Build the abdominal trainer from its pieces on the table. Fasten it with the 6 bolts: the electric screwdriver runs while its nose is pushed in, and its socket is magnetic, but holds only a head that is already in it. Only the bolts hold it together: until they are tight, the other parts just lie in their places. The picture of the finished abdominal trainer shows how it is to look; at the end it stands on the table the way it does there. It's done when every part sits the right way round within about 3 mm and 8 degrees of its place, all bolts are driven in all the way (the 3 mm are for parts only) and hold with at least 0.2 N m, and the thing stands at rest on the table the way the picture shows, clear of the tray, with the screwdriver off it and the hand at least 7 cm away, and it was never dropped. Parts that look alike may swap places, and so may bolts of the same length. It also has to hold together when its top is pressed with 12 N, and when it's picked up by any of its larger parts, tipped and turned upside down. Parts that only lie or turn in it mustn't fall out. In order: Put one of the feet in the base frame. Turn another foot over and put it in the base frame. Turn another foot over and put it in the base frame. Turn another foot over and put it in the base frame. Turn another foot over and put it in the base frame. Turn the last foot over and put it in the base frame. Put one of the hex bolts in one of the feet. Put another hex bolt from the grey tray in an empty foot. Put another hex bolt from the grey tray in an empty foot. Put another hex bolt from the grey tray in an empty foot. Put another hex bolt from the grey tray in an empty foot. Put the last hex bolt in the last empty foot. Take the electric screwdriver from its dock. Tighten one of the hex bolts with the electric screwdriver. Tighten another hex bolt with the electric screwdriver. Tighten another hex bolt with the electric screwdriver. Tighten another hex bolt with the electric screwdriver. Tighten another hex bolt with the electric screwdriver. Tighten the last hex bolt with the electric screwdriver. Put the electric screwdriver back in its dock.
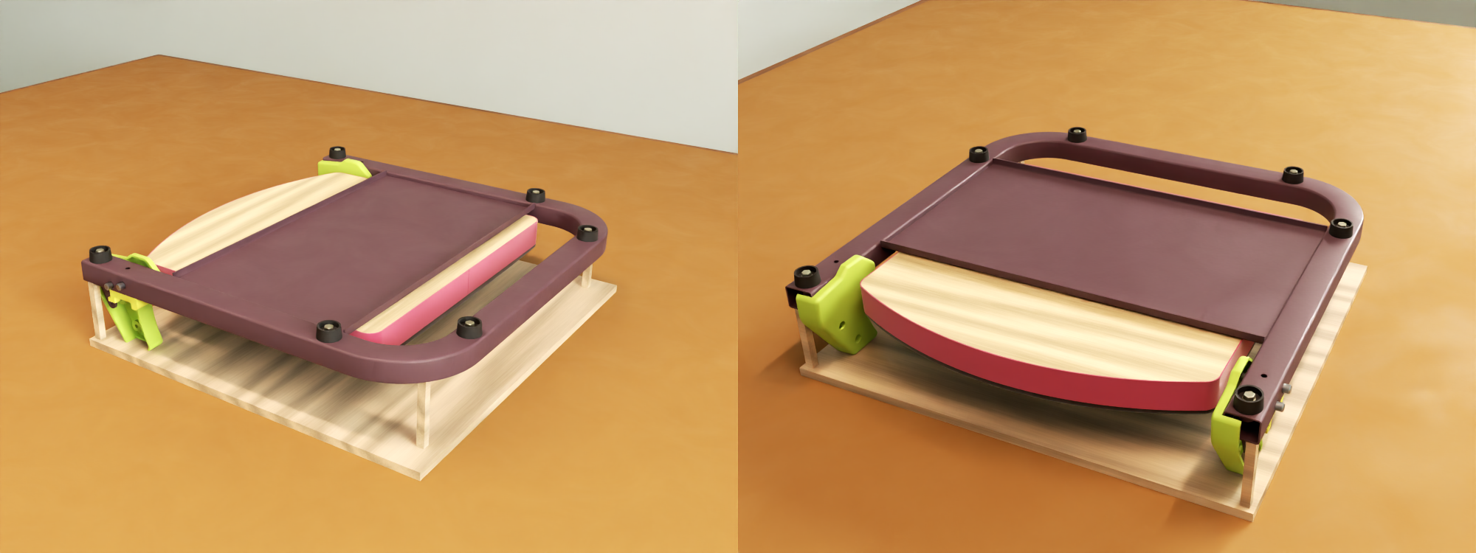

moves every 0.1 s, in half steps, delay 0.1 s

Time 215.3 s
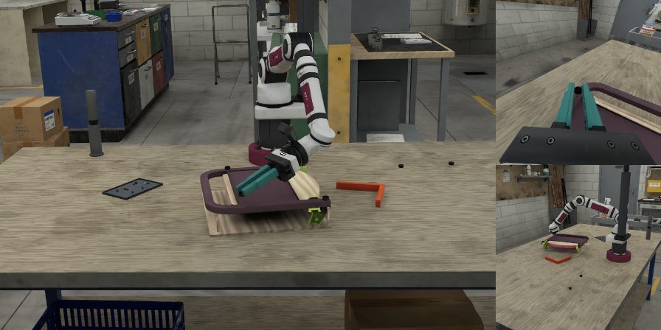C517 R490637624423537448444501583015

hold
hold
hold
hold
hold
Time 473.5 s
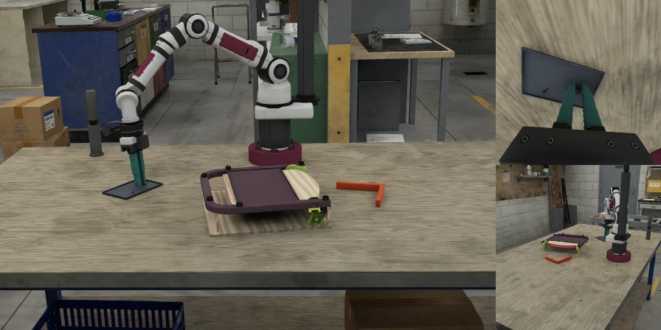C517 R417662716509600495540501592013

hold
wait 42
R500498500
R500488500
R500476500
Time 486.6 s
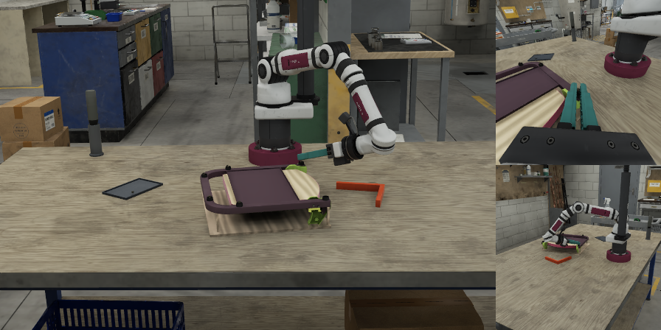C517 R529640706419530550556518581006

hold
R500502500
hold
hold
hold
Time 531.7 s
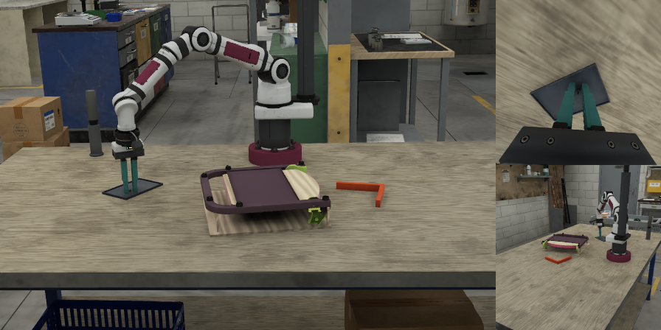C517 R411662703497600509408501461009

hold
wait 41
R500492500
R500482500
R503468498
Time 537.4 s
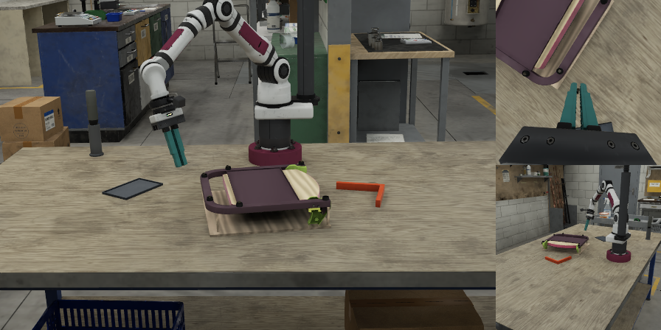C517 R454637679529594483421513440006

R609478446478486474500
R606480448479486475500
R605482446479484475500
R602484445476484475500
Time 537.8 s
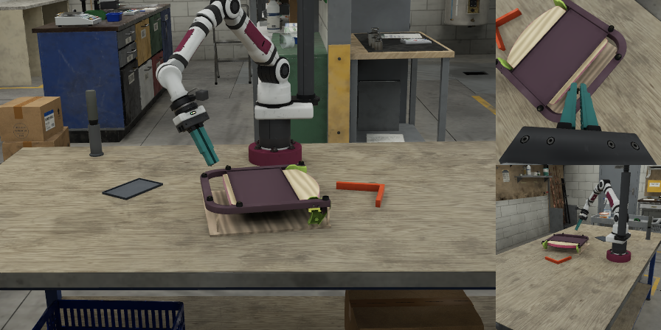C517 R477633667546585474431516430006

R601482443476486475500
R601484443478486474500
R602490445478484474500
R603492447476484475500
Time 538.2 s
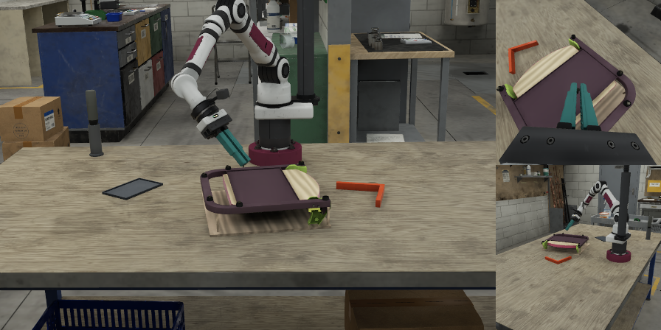C517 R498629656563571468442515420006

R604492449477486476500
R605494450477486476500
R605496453476486475500
R601500455478486474500
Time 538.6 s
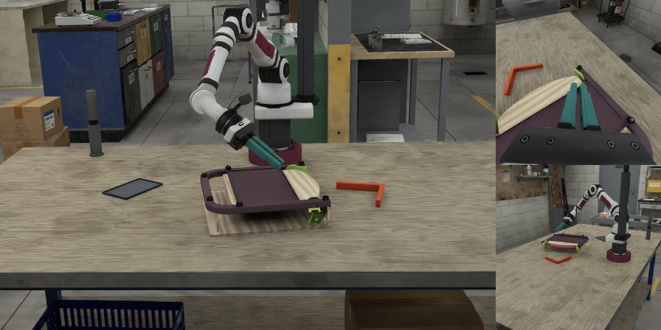C517 R520628645577555466453511412006

R594504455480486477500
R583512459482488481500
R570520466483492482500
R553532476487494486500
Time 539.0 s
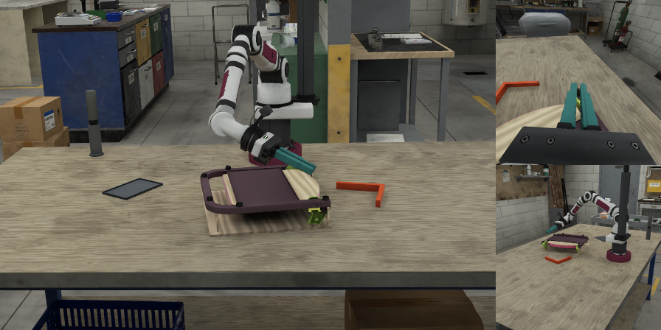C517 R538629636587538468464505407006

R532540488492496491500
R517540493495498496500
R506532494
R501522497
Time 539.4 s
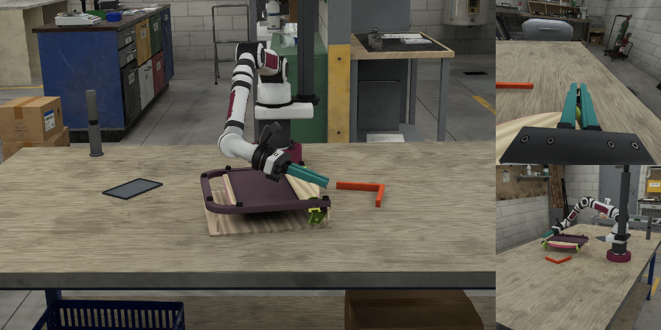C517 R545636633590531469467502406006

hold
hold
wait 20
R502502499
R501504497
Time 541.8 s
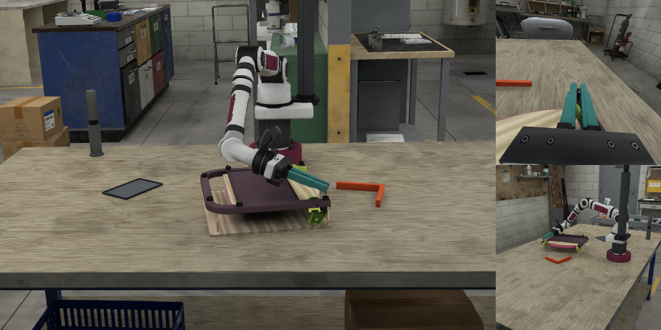C517 R544638633590531469466502406006

R501504497
R501504497
R501504497
hold
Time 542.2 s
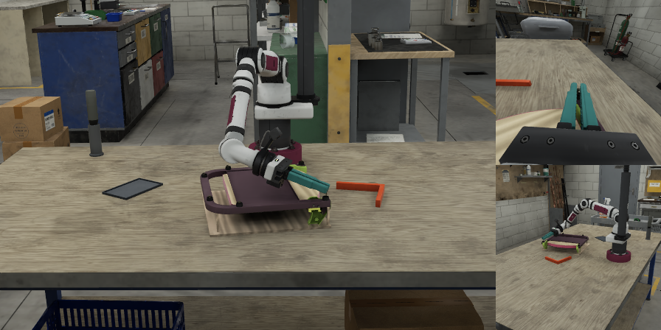C517 R545639632590531469467502406006

hold
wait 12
R498502501
hold
R499502498
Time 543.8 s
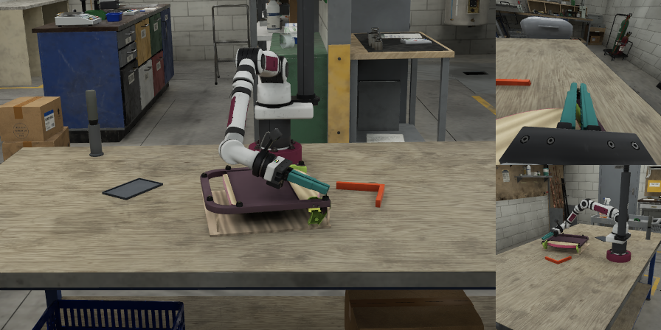C517 R545640632590531469466502406006

R499502498
hold
R498502501
R500504500
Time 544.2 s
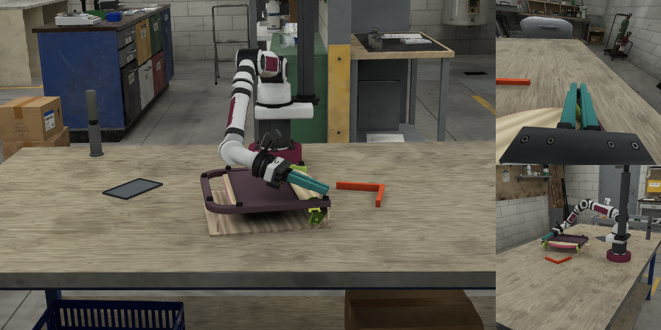C517 R544640632590531469466502406006

hold
R499502498
R497502499
hold
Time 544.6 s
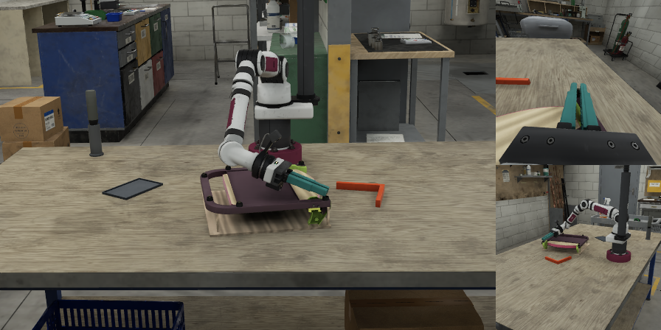C517 R544641632590531469467502406006

R500502500
R500502500
hold
hold
hold
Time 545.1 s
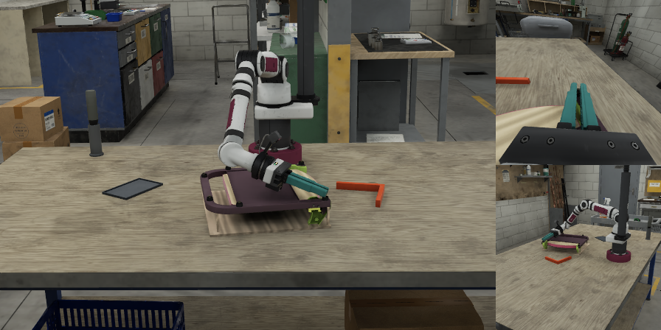C517 R544641632590531469466502406006

hold
hold
hold
hold
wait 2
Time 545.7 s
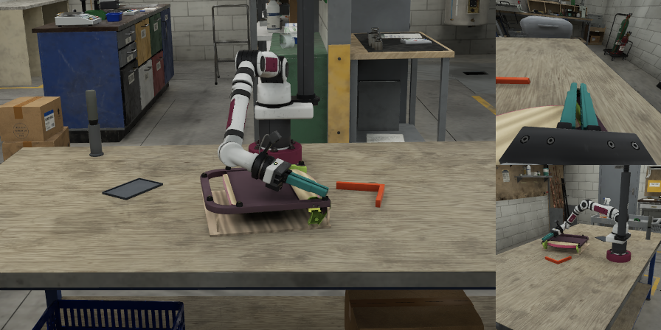C517 R544641632590531469466502406006

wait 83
R500500500500500500515
R500500500500500500505
hold
hold
hold
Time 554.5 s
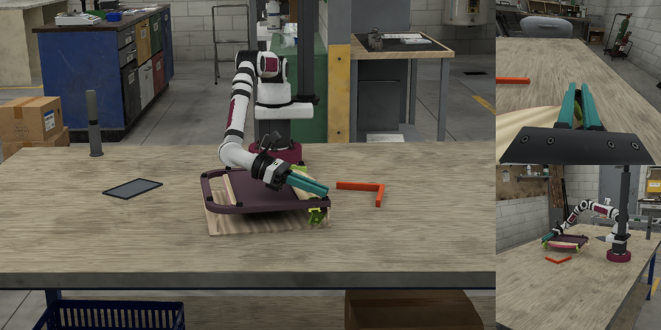C517 R544641632590531469466502406011

hold
R500494500
R500482500
R494480506500502500500
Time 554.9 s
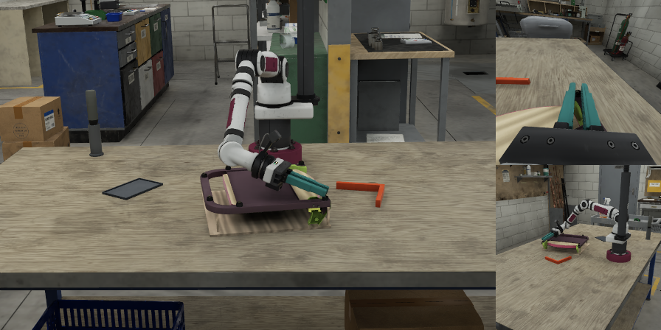C517 R544640632590531469466502406011

R482486517500506500500
R468492533500512500500
R453496546502518499500
R439498559502522499500
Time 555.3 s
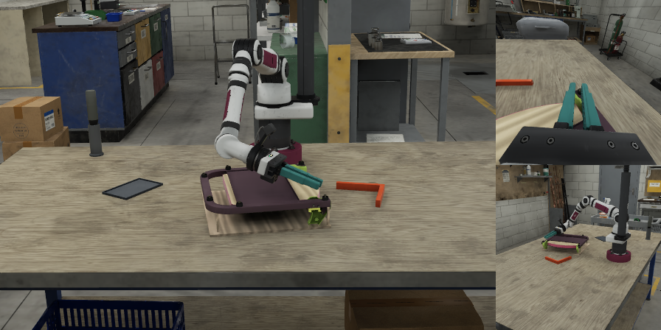C517 R539637637587531463460502408011

R429494569503524501500
R425494574503524501500
R425494574503524501500
R424494572503524501500
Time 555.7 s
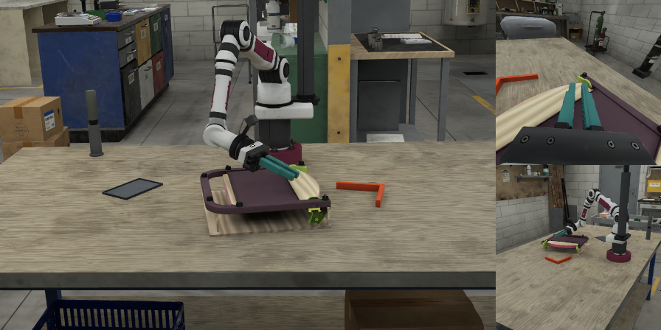C517 R524636651579532447444503417011

R425496574503524501500
R425500574504524500500
R425504574504526500500
R423502575503526501500
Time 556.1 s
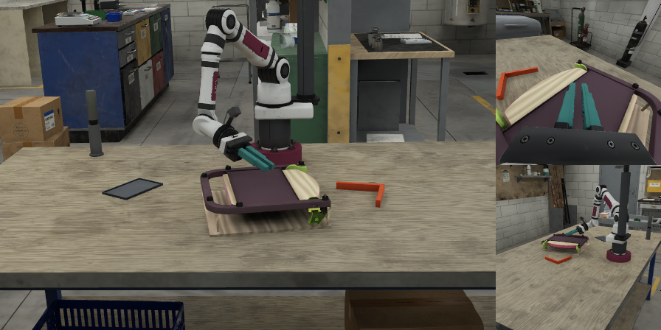C517 R509635666567533434429504430011

R423500575503526501500
R423498575503526501500
R426496576503524501500
R425496574503524501540
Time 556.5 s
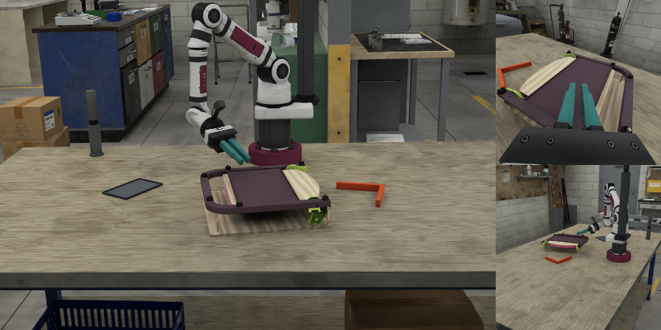C517 R493635682553534422417504445011

R421498576503526501540
R420500577503526501540
R420498577503526501540
R421500576504526500527
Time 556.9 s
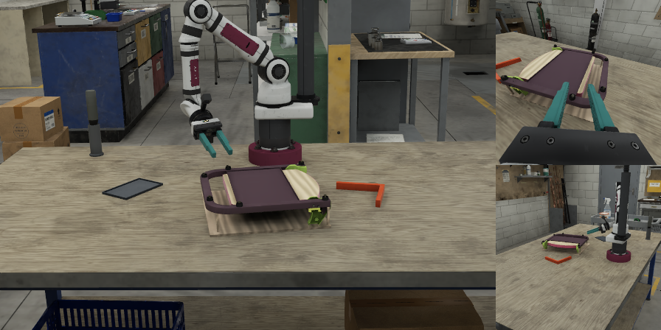C517 R476634697538535414408505461044

R421502576504526500500
R421504579503528501500
R420500581503528501500
R422500580503528501500
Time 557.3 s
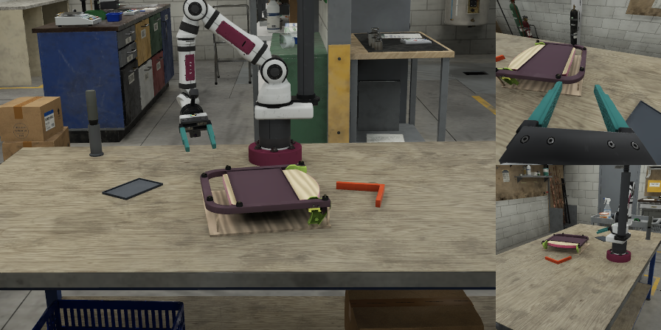C517 R460634714520536409402505480064

R422500578503526501500
R421502576503526501500
R419500580504528500500
R419500580504528500500
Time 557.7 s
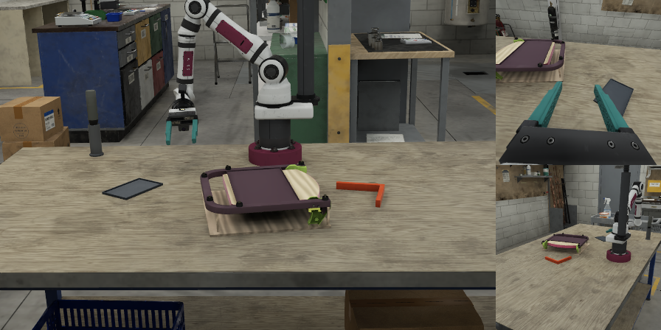C517 R444634730503537407400505499064

R418498582503528501500
R421496583503528501500
R423496582504528502500
R424498581504528502500
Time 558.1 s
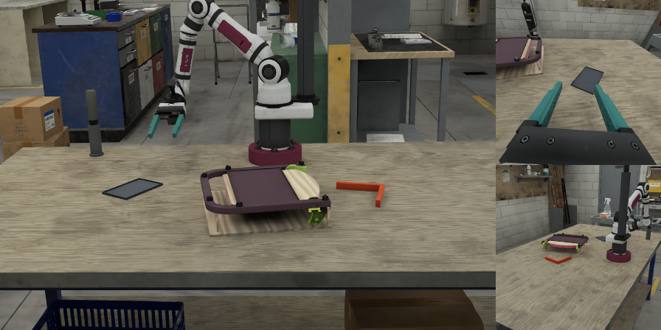C517 R428633747485539409402505518064

R422498585503530501500
R422500585503530501500
R423500582503528501500
R422498580503528501500
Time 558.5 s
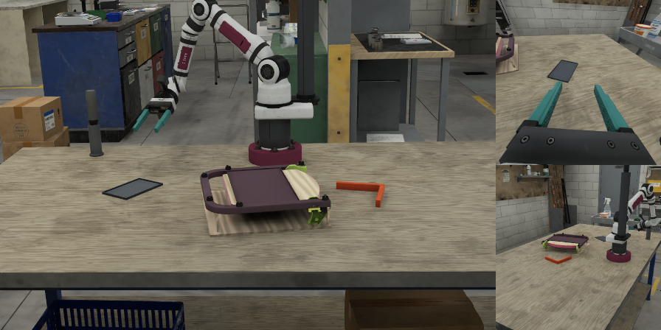C517 R412633764468540414407504537064

R420496581503530501500
R419496584503530501500
R420500586504530500500
R425502585505530501500
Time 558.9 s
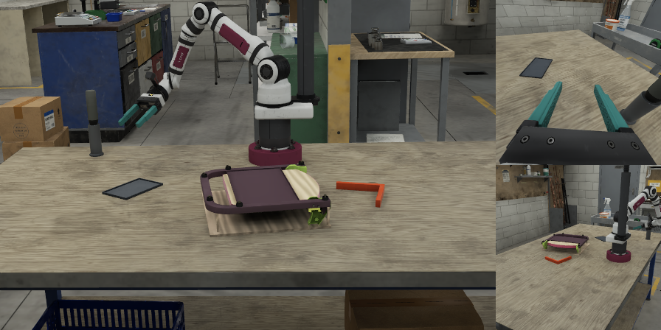C517 R396632781453541422416504554064

R426504584504530502500
R432504579503528501500
R440504572503526501500
R447502563503522501500
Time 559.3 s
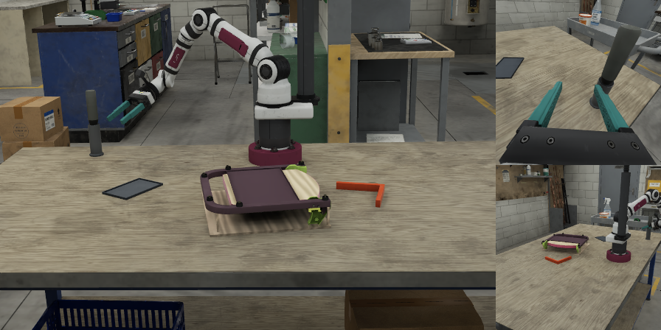C517 R381633797439543433427503568064

R455500554503518501500
R460500535501514502500
R468500509501510502500
R479500496
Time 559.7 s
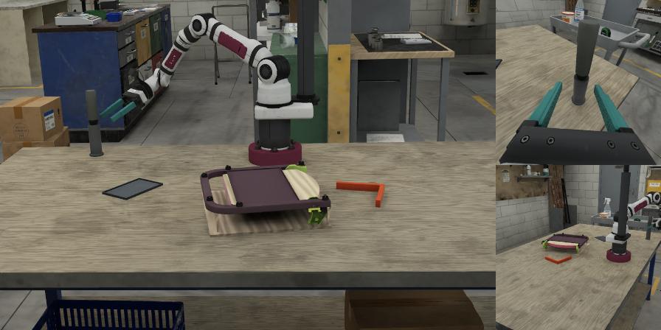C517 R372633806433543440434502575064

R490500494
hold
hold
hold
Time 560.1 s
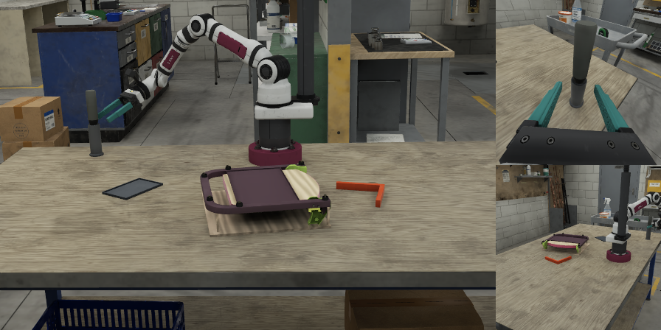C517 R370633805431543441436502577064

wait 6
R489500493
R476500482
R466500473
R464500470
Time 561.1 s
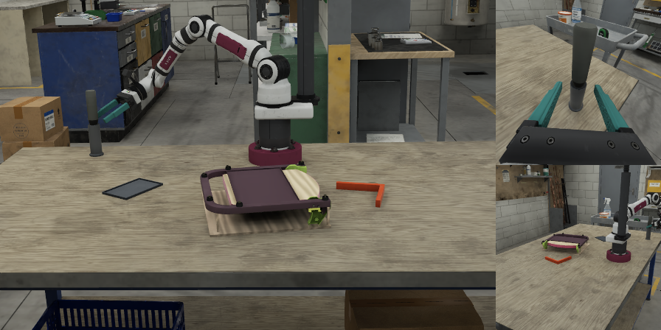C517 R367633803432543441435502576064

R466500473
R472500479
R484500488
hold
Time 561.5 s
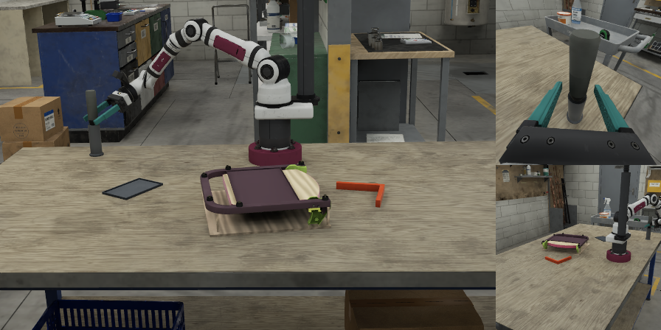C517 R360634798432543441435502576064

hold
R500500500500500500460
R500500500500500500460
R500500500500500500460
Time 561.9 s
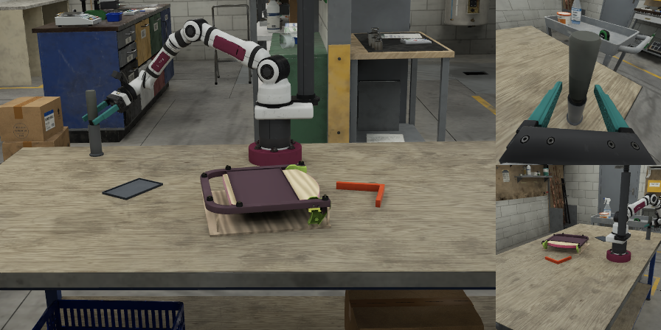C517 R360633798432543441436502576060

R500500500500500500460
R500500500500500500462
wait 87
R498498501
R498486501
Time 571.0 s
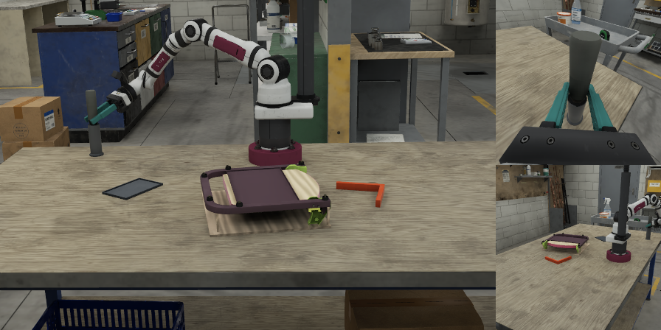C517 R360633798432543441436502576034

R497466499
R499442498
R500424500
R502414499
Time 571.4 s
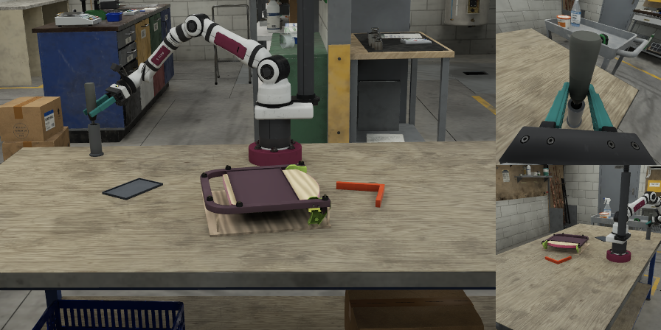C517 R360625798431544442436502577034

R503412498
R501420497
R500432500
R511456491498494501500
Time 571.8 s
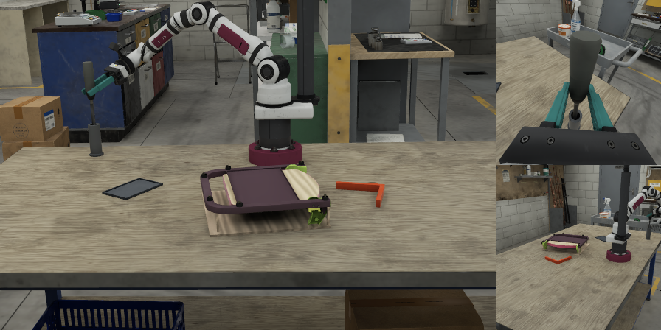C517 R360608797432544442436502577034

R526478478498488501500
R545492458500482500500
R560498440500474500500
R573500427500468500500
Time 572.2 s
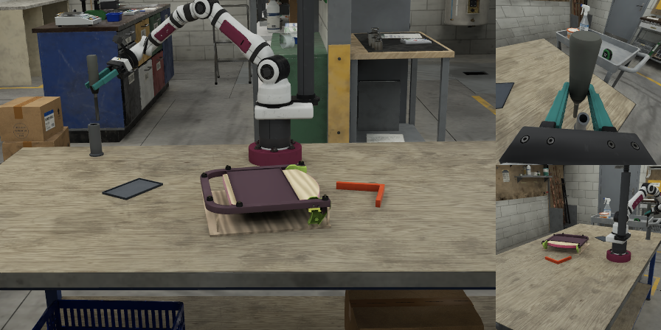C517 R367604791437543436429501571034

R582502422500466500500
R584502421499464498500
R584502421499464498500
R586504422499462498500
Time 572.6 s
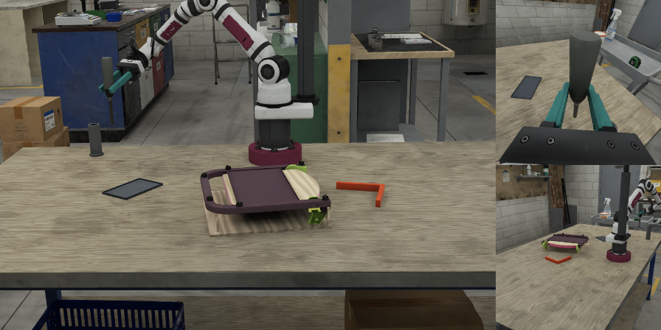C517 R384604775453544423415501553034

R590508424499464498500
R590508424499464498500
R589506427497464499500
R589506427497462499500
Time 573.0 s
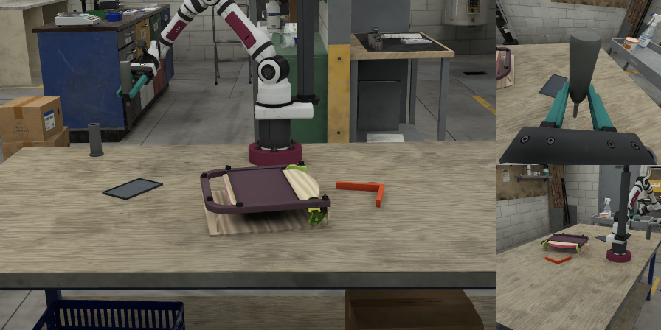C517 R402606759473544414405501531034

R591506426499462498500
R593504425499464498500
R592502428500464500500
R590502429500464500500
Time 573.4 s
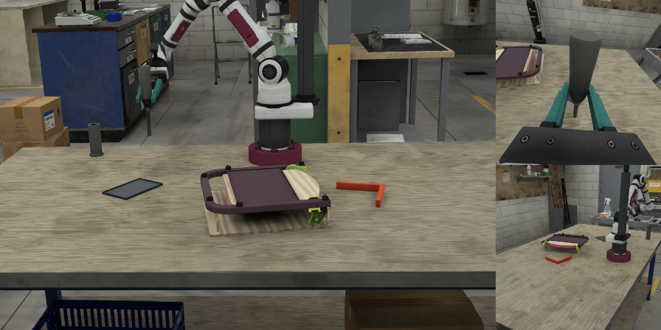C517 R421607744494543410400501507034

R586502429499464498500
R584504430497464499500
R584504433497464499500
R587504431499464498500
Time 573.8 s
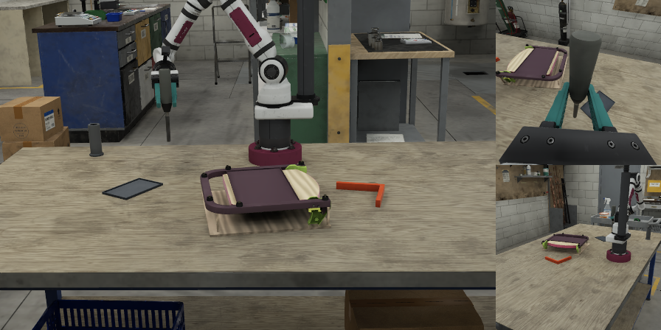C517 R439608729517544412402501482034

R591504431499466498500
R593506430497466499500
R592504432497466499500
R588502433500466500500
